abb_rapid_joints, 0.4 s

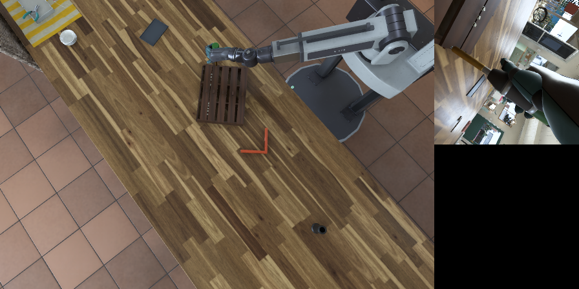R joints 35 74 95 -86 -25 6, 582 -515 167, -15 -96 -26, 98 -12 -13, 0, tips 65 96 78, 21 46 88, 5 36 83, -11 35 78, -28 42 75. Torso joints 663. Base. Camera 1005 122 1434, -11 -17 -98, -79 61 -2
MoveAbsJ [34.6,74.1,94.8,-85.5,-25.2,5.8], vmax, fine, tool0;
g_MoveTo 0.0;
Set_thumb [64.6,96.4,78.4];
Set_index [21.4,45.5,88.3];
Set_middle [5.2,35.6,82.9];
Set_ring [-11.2,35.3,78.5];
Set_little [-28.4,42.1,74.5];
Set_torso [663.3];
Set_base [0.0,0.0,0.0];

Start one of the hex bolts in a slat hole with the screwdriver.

MoveAbsJ [34.8,73.8,97.5,-86.3,-25.0,6.6], vmax, fine, tool0;
Set_thumb [64.9,95.5,79.4];
Set_index [21.5,43.6,83.1];
Set_middle [5.2,34.2,76.1];
Set_ring [-11.6,34.6,72.8];
Set_little [-28.4,42.1,73.5];
